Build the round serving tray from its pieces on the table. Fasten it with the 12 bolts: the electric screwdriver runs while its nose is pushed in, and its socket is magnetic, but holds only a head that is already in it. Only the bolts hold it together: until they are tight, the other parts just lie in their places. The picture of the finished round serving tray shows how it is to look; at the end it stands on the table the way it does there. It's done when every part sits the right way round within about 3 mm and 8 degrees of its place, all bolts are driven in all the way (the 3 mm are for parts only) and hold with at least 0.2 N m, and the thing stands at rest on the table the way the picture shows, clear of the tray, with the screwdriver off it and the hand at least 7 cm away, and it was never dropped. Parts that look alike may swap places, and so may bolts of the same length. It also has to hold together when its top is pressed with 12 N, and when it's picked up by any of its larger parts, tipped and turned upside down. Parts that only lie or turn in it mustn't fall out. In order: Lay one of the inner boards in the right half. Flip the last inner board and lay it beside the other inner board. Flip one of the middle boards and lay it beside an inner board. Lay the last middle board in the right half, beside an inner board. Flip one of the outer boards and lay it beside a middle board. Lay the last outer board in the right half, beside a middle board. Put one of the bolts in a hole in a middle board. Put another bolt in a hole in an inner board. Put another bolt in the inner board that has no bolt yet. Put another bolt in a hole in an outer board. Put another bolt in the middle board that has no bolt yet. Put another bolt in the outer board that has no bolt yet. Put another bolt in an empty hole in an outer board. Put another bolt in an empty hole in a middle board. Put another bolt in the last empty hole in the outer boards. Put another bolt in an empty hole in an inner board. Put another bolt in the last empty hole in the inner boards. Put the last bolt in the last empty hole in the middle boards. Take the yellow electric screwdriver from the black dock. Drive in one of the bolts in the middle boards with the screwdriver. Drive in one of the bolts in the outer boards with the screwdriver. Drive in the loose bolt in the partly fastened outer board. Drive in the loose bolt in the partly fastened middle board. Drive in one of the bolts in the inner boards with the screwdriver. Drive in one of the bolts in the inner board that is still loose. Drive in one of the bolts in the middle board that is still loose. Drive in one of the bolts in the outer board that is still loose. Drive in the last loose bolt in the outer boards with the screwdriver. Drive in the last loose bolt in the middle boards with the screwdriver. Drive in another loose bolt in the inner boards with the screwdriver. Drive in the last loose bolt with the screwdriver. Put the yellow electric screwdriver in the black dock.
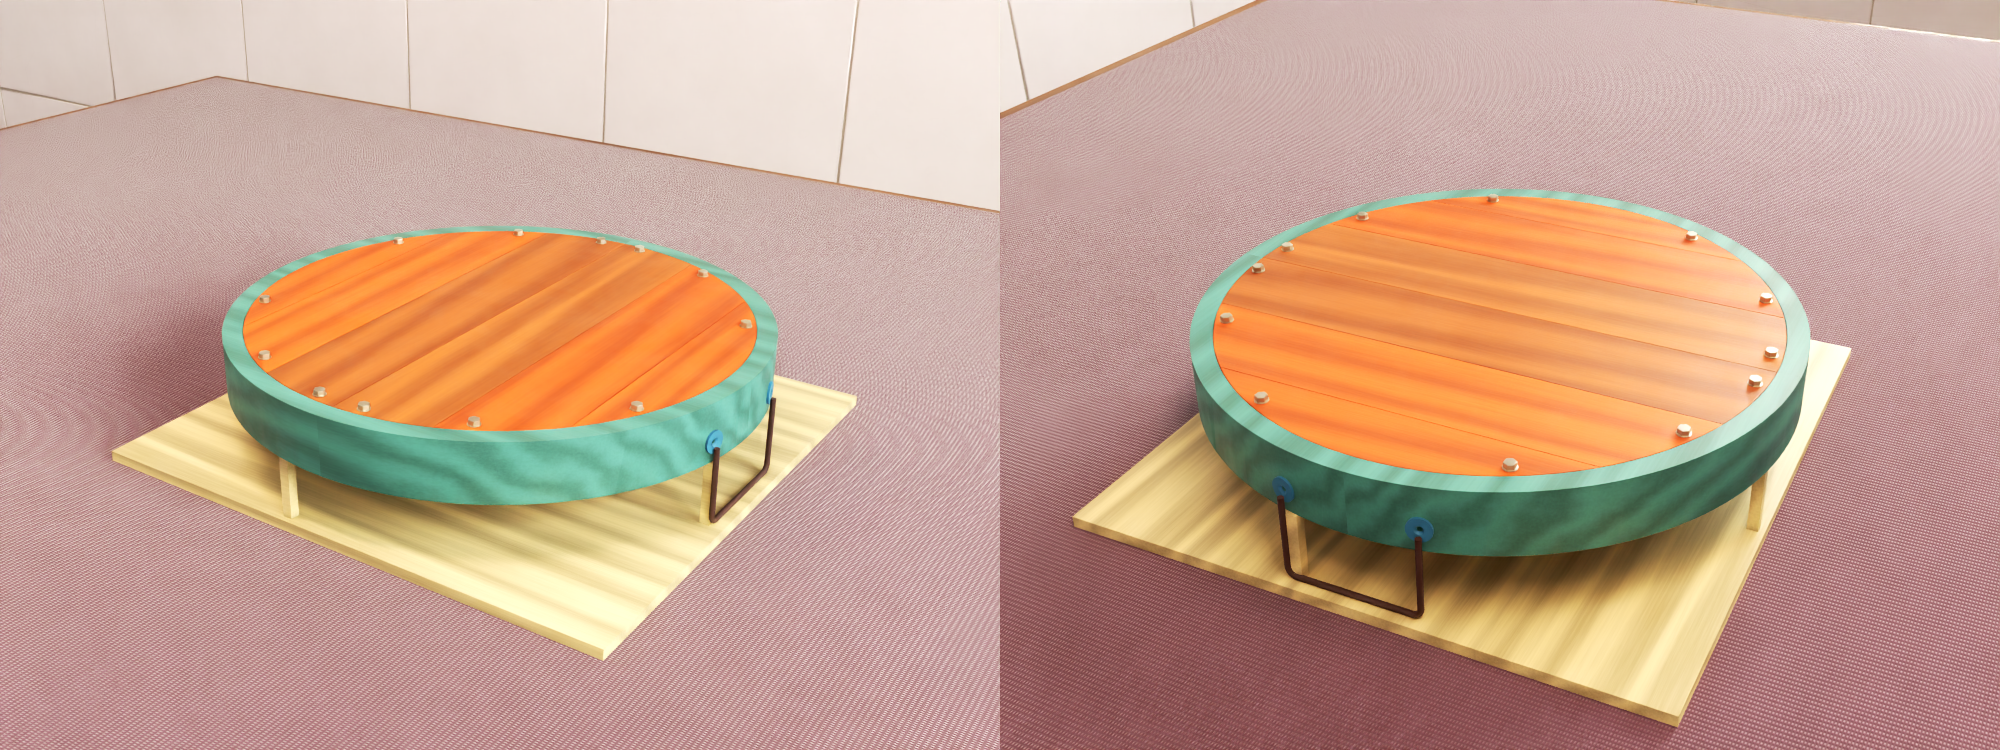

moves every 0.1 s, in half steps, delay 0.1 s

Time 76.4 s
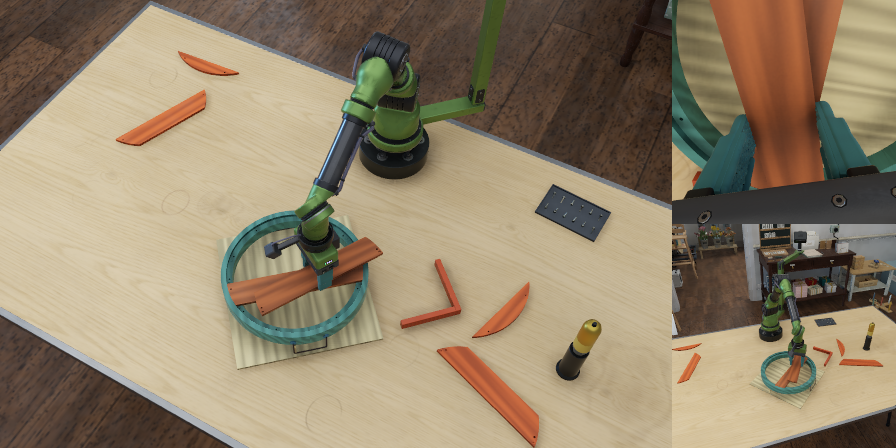C555 R492842451500600500447500585052e524745510

hold
hold
hold
hold
hold
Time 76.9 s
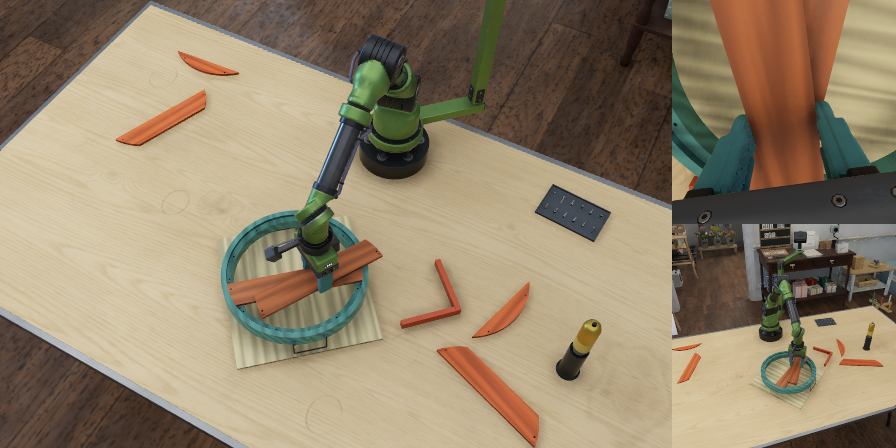C555 R492845451500600500447500585052e522746509

hold
R500500500500500500515
hold
hold
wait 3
